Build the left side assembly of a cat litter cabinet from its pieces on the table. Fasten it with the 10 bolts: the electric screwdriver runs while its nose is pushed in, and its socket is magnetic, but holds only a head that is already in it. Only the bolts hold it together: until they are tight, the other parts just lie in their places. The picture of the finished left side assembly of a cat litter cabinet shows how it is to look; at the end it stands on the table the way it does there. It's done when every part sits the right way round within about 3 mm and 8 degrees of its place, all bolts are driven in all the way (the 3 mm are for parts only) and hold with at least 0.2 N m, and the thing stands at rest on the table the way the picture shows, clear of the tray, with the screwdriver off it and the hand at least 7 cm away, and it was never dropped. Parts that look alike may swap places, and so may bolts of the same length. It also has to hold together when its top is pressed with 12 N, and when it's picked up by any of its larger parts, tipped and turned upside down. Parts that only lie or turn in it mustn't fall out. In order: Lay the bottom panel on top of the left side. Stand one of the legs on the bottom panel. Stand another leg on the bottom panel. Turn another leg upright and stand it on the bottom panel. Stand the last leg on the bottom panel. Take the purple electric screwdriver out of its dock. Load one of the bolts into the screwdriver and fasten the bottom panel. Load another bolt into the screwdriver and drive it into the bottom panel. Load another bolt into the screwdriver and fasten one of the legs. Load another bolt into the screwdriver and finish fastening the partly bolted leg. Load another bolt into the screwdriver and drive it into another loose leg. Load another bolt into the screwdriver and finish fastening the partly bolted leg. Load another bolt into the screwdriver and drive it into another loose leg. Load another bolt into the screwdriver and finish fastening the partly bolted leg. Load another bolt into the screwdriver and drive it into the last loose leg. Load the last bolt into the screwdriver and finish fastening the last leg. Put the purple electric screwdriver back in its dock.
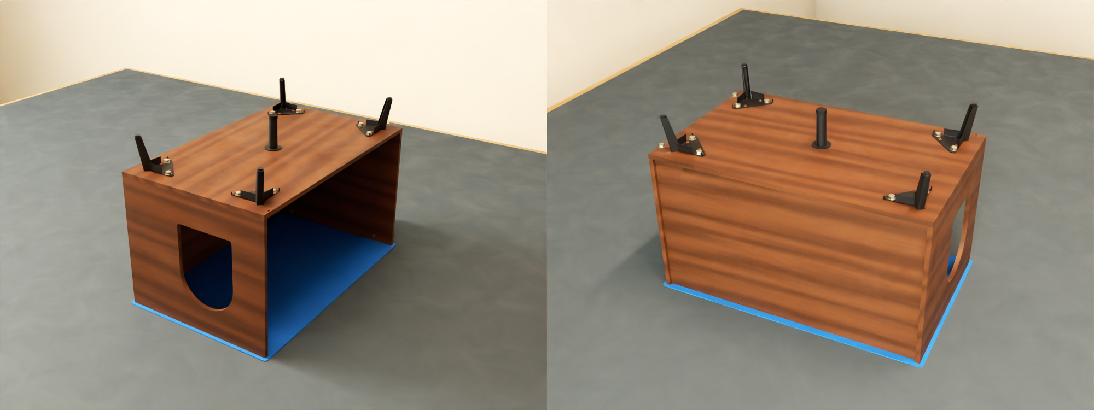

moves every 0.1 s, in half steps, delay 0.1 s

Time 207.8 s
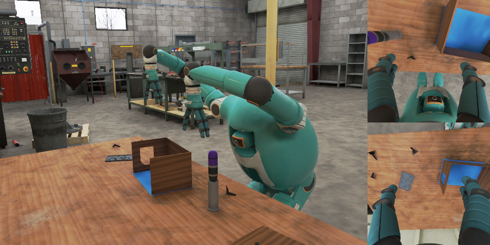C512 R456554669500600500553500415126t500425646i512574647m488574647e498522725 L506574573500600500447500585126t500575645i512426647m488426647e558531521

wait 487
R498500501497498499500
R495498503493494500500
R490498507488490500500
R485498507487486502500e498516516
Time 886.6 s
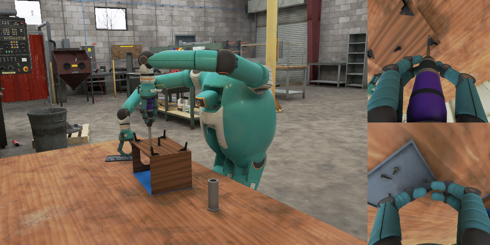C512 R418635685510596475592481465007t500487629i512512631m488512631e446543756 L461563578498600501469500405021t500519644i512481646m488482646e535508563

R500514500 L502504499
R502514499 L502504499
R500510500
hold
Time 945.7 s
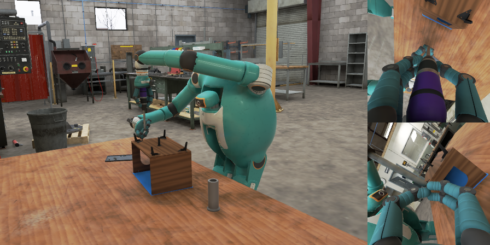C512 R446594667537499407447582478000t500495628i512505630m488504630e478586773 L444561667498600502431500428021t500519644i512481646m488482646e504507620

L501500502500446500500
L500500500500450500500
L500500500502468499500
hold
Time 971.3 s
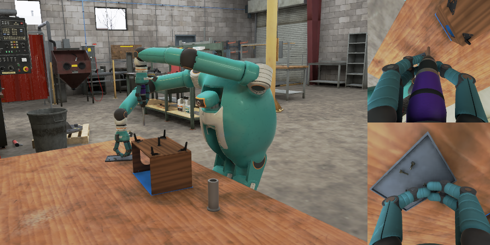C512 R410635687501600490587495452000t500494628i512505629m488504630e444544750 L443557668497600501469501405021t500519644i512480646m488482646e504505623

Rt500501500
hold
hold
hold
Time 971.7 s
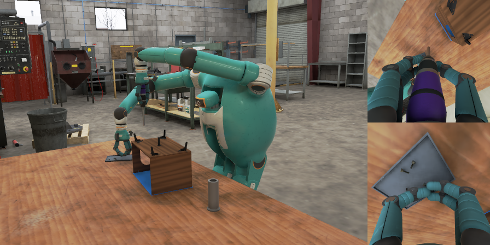C512 R410634686501600490587495452000t500494628i512505630m488504630e444543750 L443557668497600501469500405021t500519644i512480646m488482646e505505623

Rt500502499
hold
R500496500
R500482500
R499462498500498500500
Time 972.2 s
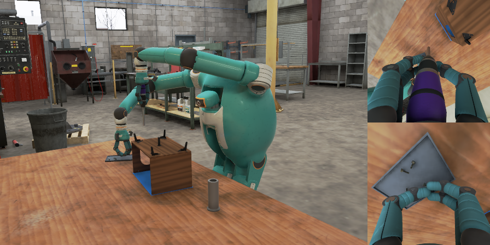C512 R410634686501600490587495452000t500495628i512505630m488504630e444543750 L443557668497600501469500405021t500519644i512480646m488482646e505505623

R503444498494490499500
R509434496490478499500
R518436491480456499500
R527450487469438501500
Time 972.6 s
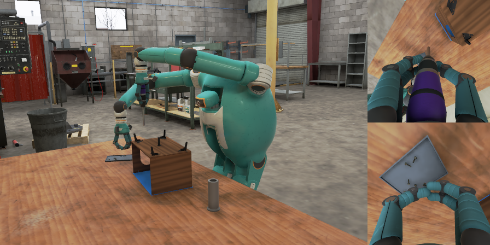C512 R411623686502599487591493459000t500495628i512505630m488504630e444538754 L443557668497600501469501405021t500519644i512480646m488482646e505505623

R530466488463428505500
R531476489459424510500
R530480488457424514500
R531480485453426519500
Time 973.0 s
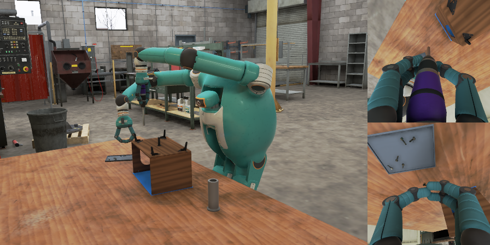C512 R417614683510593465599493510000t500495628i512505630m488504630e448536763 L443557668497600502469501405021t500519644i512480646m488482646e505505623

R531478485451430524500
R531478485449432528500
R529478486448436534500
R529480486447440537500
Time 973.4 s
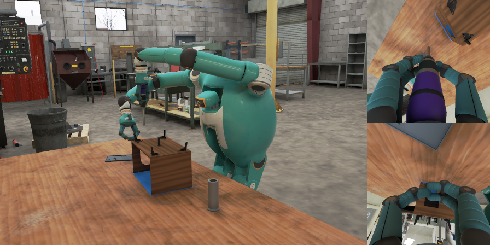C512 R424609679520579442580521557000t500495628i512505630m488504630e453540771 L443557668497600502469501405021t500519644i512480646m488482646e505505623

R531482485445444540500
R533484485443446544500
R533482485442452547500i500498499m500498499
R533480485440456551500t500502499
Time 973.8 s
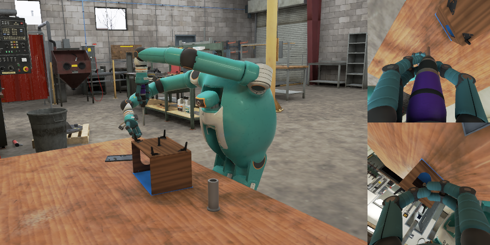C512 R431605675528559424540564565000t500495628i512505630m488504630e458549776 L443557668497600502469501405021t500519644i512480646m488482646e505505623

R534482483439462554500t500503499m500497499
R534484483438466555500t500503498i500497499
R534484483438472555500
R532482484437478557500t500503498m500497498e542578492
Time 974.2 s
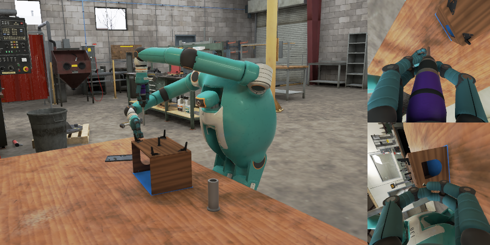C512 R438600671534534412493594534000t500495628i512504630m488504630e466564778 L443557668497600502469501405021t500519644i512480646m488482646e505505623

R531484485439484556500
R529484486444490553500
R521490489457494540500
R515492493470496527500
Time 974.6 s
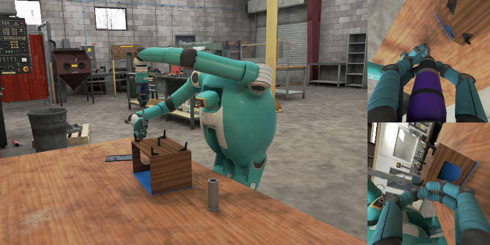C512 R445596668536508407453588489000t500495628i512504630m488503630e475580775 L443557668497600501469501405021t500519644i512480646m488482646e505505623

R507496496484498515500
R503498498
hold
hold
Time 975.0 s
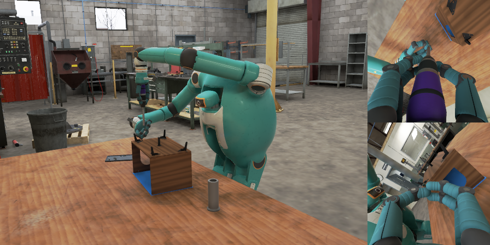C512 R447594667538500407442578476000t500495628i512504630m488503630e478586773 L443557668497600501469500405021t500519644i512480646m488482646e505505623

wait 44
L504500499
L509504496
L508506495
L506506494
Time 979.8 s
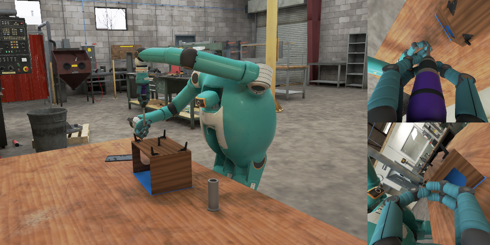C512 R447594667538500407442578477000t500495628i512504630m488503630e478585773 L444557668497600501469500405021t500519644i512480646m488482646e505505621

L503504498
hold
L500500500
hold
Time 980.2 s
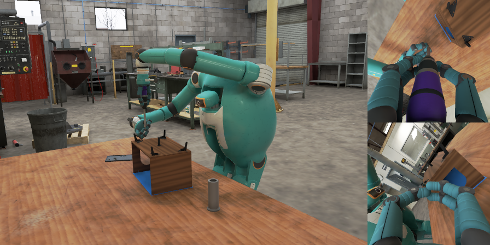C512 R447594667538500407442578477000t500495628i512504630m488503630e478585773 L445558667497600501469500405021t500519644i512480646m488482646e505505619

hold
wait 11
L500500500
L500502500
L500502500
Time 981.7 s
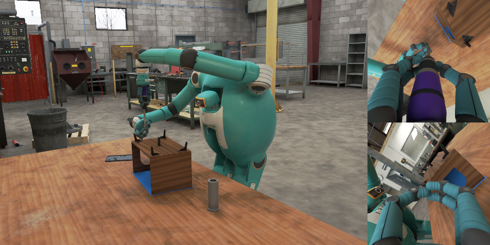C512 R447594667538500407442578477000t500495628i512504630m488503630e478585773 L445559667497600501469501405021t500519644i512480646m488482646e505505619

L500502500500506500500
L500500500500524500500
L501500502500544500500
L501498502500554500500
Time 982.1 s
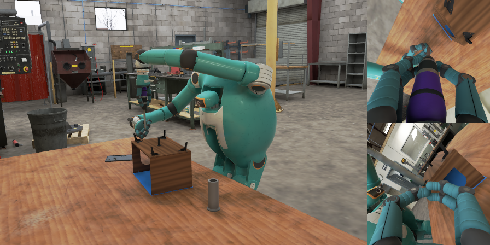C512 R447594667538500407442578477000t500495628i512504630m488503630e478585773 L445559667497600502458500409021t500519644i512480646m488482646e504506619

L501498502500554500500
L498500501500554500500
L498500501500554500500
L498498501500554500500
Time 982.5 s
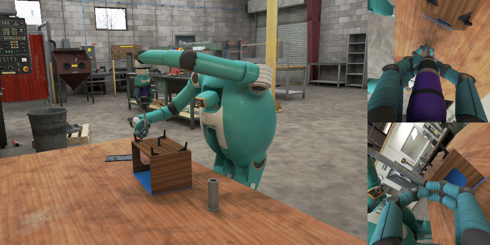C512 R447594667538500407442578477000t500495628i512504630m488503630e478585773 L445560667498600503425501433021t500519644i512480646m488482646e504507619

L500498500500556500500
L503498501501556502500
L504498502501554502500
L501498502500554500500
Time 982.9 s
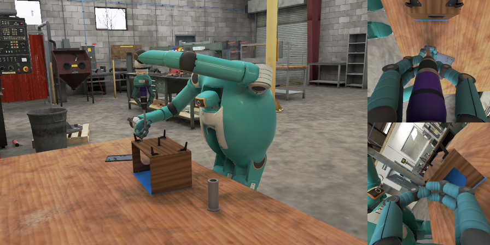C512 R447594667538500407442578477000t500495628i512504630m488503630e478585773 L445560668499600503405500469021t500519644i512480646m488482646e504508620

L499500503500554500500
L498500501500554500500
L500498500500554500500
L500498500500554500500
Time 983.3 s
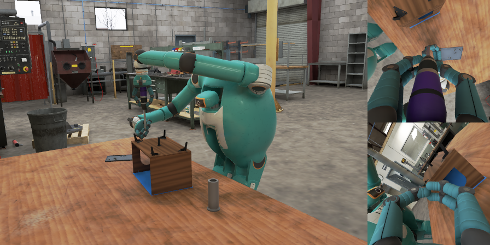C512 R447594667538500407442578477000t500495628i512504630m488503630e478585773 L445560668501600503400501509021t500519644i512480646m488482646e503509621

L500498500500554500500
L501500502500556500500
L501500502501550502500
L500500500501530502500
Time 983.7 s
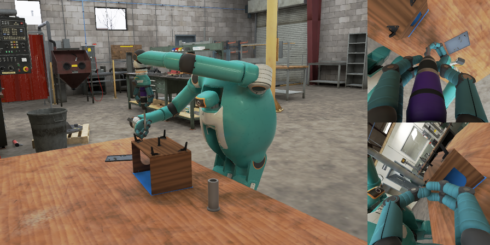C512 R447594667538500407442578477000t500495628i512504630m488503630e478585773 L445560668502600502412501547021t500519644i512480646m488482646e503510622

hold
L500498500
L500494500
hold
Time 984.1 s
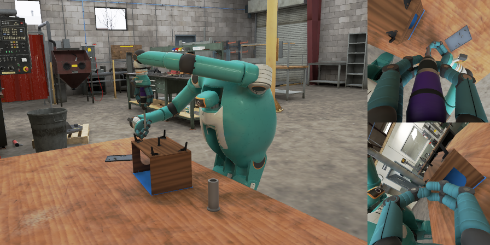C512 R447594667538500407442578477000t500495628i512504630m488503630e478585773 L445560668502600502416500555021t500519644i512480646m488482646e503510622

L500494500
hold
L502496499
hold
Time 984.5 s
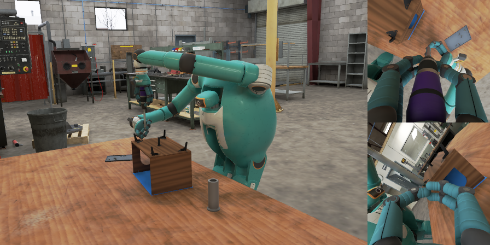C512 R447594667538500407442578477000t500495628i512504630m488503630e478585773 L445559668502600503416500555021t500519644i512480646m488482646e503510622

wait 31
Lm500520491
hold
hold
hold
hold
L500500500499500498500
L498502501
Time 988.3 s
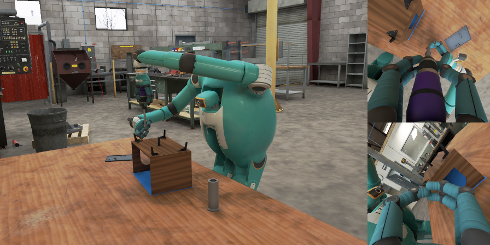C512 R447594667538500407442578477000t500495628i512504630m488503630e478585773 L445559668502600503416500555021t500519644i512480646m488482646e503510621

L498502501
hold
L500500500500484500500
L500500500500462500500
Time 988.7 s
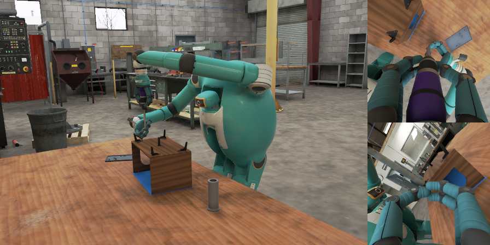C512 R447594667538500407442578477000t500495628i512504630m488503630e478585773 L445560668503600502416501554021t500519644i512480646m488482646e503510623

L500500500500450500500
L500498500500446500500
L502498499500444500500
L501498497500444500500
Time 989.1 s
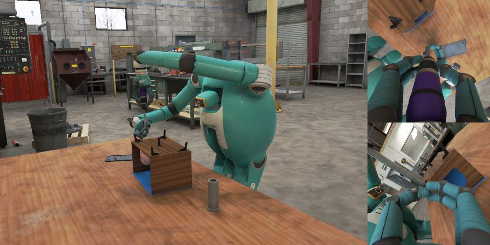C512 R447594667538500407442578477000t500496628i512504630m488503630e478585773 L445560668502600503402501519021t500519644i512480646m488482646e503510622

L502500499500446500500
L500498500500446500500
L498498501500446500500
L498498501500446500500
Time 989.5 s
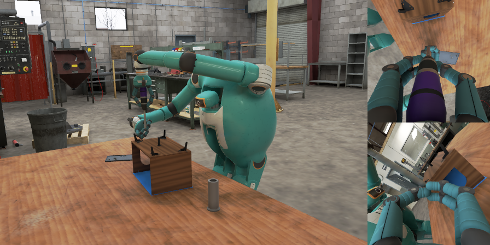C512 R447594667538500407442578477000t500496628i512503630m488503630e478585773 L445560668500600503402501479021t500519644i512480646m488482646e504509620

L500498500500446500500
L499498498503446501500
Rm500497499 L501498497503446501500
L503498498500446500500
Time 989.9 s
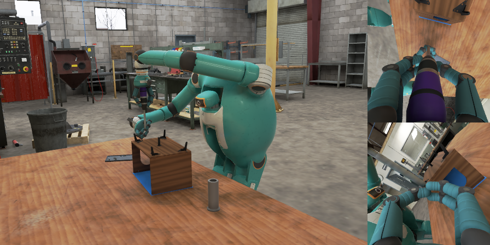C512 R447594667538500407442578477000t500496628i512503630m488503630e478585773 L445560667499600504419501442021t500519644i512480646m488482646e504508620

L503496501500444500500
L501498502500444500500
L500500500500446500500
L500500500500448500500
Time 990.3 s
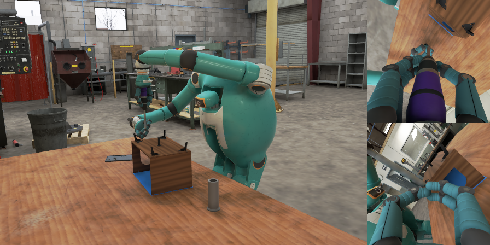C512 R447594667538500407442578477000t500496628i512503630m488503630e478585773 L445560667498600502449501414021t500519644i512480646m488482646e504506619

L500498500500462500500
L500498500502482499500
L500496500
hold
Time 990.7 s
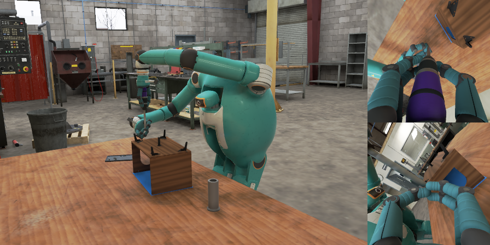C512 R447594667538500407442578477000t500496628i512503630m488503630e478585773 L445560667498600502469501405021t500520644i512481646m488483646e505506619

L500494500
L500492500
hold
hold
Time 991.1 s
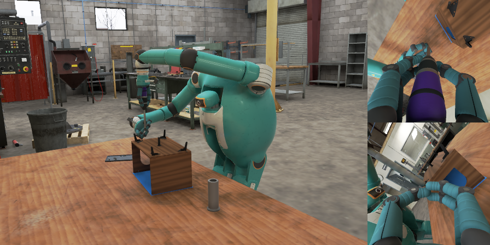C512 R447594667538500407442578477000t500495628i512503630m488503630e478585773 L445560667498600502469501405021t500519644i512481646m488482646e505505619

hold
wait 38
Rt500502499i500500499m500499499
Rt500497500i500504500m500503500
Rt500493501i500507501m500507501
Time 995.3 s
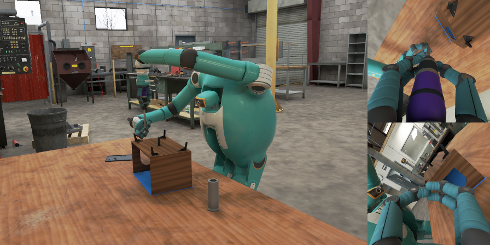C512 R447594667538500407442578477000t500495628i512503630m488503630e478585773 L445560667498600502469501405021t500519644i512480646m488482646e505505619

Rt500492502i500507501m500508501
L501498502
Rm500503500
Rt500499500
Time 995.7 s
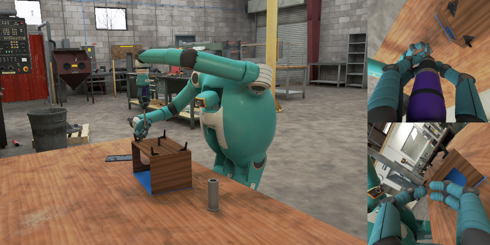C512 R447595667538500407442578477005t500488630i512510631m488511631e478585773 L445559667498600502469501405021t500519644i512480646m488482646e505505619

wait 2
L500498500498500501500
L500490500
L499478498
L501468497
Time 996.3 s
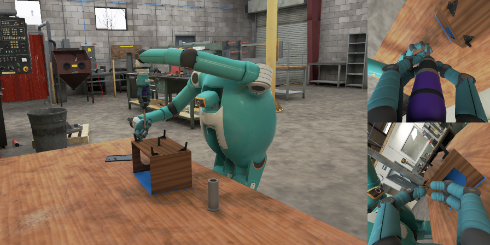C512 R447594667538500407442578477007t500487630i512511631m488511631e478585773 L445559667497600502469501405021t500519644i512480646m488482646e505505620

L502464499
L507468488
R501500502 L516480470
R498500511 L529490445
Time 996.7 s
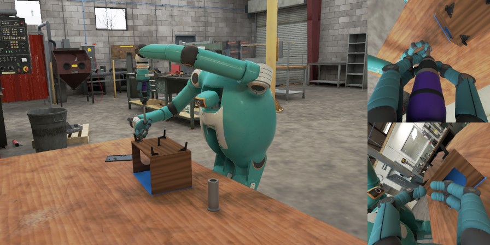C512 R447594667538500407442578477007t500487630i512511631m488511631e478585773 L445552666497600502469501405021t500519644i512480646m488482646e506502620

R491500527502500499500 L539496424
R481504541511500491500 L548496412
R469508548522500479500 L552498407e538502394
R463512543538504463500 L552498407
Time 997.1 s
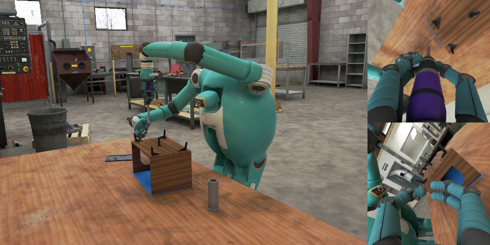C512 R445595672537502407444580479007t500487630i512511631m488511631e478583775 L453551652497600502469500405021t500519644i512480646m488482646e511499601

R462516529553506449500 L551498410
R462520522560512442500 L551498410
R461520521563516443500e451420506 L551496405
R463520520563522443500 L549498404
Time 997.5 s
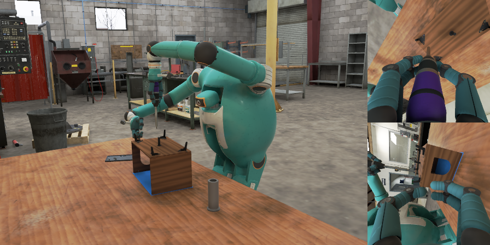C512 R436599680537522410475596513007t500487630i512511631m488511631e471570779 L464551632496600502469500405021t500519644i512480646m488482646e521500581

R464520521564526444500 L549500404
R465520520563532447500 L549500406
R465520520562538448500 L551498405
R465522520561542451500 L551498405
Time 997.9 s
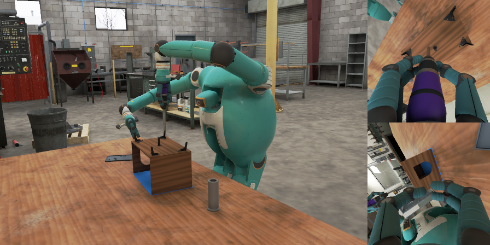C512 R429604684535547419520581556007t500487630i512511631m488511631e462555778 L475551611497600502469501405021t500519644i512481646m488482646e536501565

R464522518559544455500 L549498406
R462520518559550459500 L545502416
R462520518559554462500 L540504429
R462520518556558466500 L527518454
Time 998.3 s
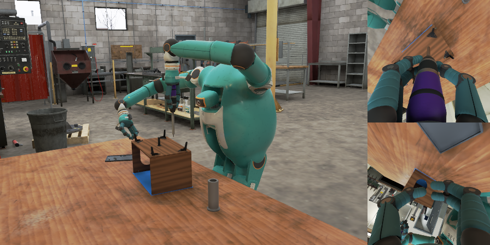C512 R421609688531569434563538568007t500487630i512511631m488511631e456546774 L485552592497600502469501405021t500519644i512481646m488482646e552503554

R463522517556562468500 L515536476
R463522517555564471500 L503544491
R463522517553568475500 L501540497e504510495
R467530515548566483500 L500526500
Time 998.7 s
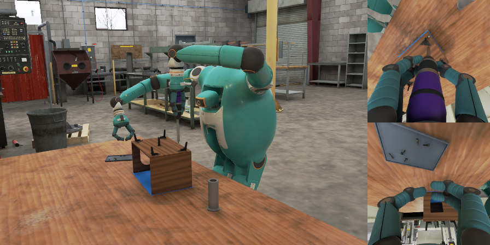C512 R412614693524586454592495539007t500487630i512511631m488511631e451541767 L489558585497600502469501405021t500519644i512481646m488482646e558507551

R470540512545562488500
R478552510533548493500
R487562506519530497500 L498498501
R495560503509516499500
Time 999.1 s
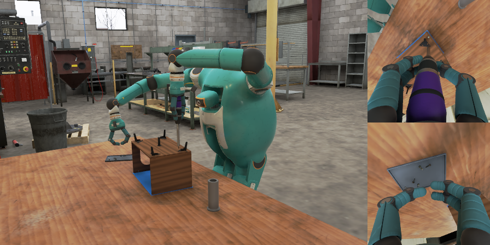C512 R406623696517595474598480493007t500487630i512511631m488511631e447541759 L489562585497600502469501405021t500519644i512481646m488482646e558507551

R498548501
R500528500
R502512499
R500502500
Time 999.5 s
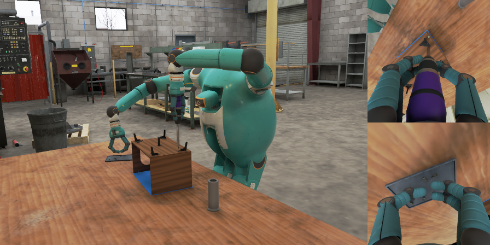C512 R405633696516596476597480485007t500487630i512511631m488511631e446547756 L489562585497600502469501405021t500519644i512481646m488482646e558507551

hold
hold
hold
hold
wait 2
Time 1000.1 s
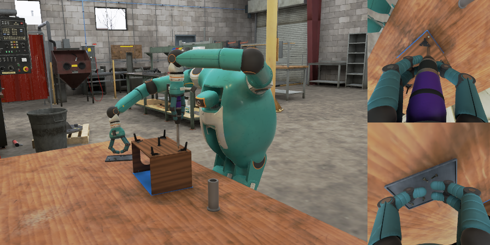C512 R405633696516596476597480485007t500487630i512511631m488511631e446547756 L489562585497600502469501405021t500519644i512481646m488482646e558507551

hold
hold
hold
hold
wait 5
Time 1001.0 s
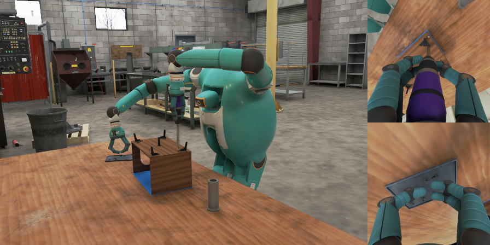C512 R405633696516596476597480485007t500487630i512511631m488511631e446547756 L489562585497600502469501405021t500519644i512481646m488482646e558507551

hold
hold
hold
hold
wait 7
